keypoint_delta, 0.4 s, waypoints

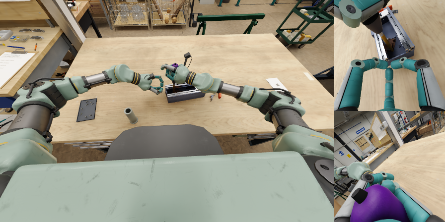R -28 396 480, -87 3 49, 24 90 37, 12, tips 0 3 136, -13 -8 57, 19 -13 85. L -29 510 444, 80 58 14, 22 -7 -97, 8, tips 0 12 133, 10 -6 133, -10 -6 132. Base. Camera 579, 0 87 49, 100 0 0

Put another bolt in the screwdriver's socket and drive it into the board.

R498498497514511524509490514t500503498i527520463m460513436 L500500500499500504501500496t500499500i500501500m500500500 B500500500
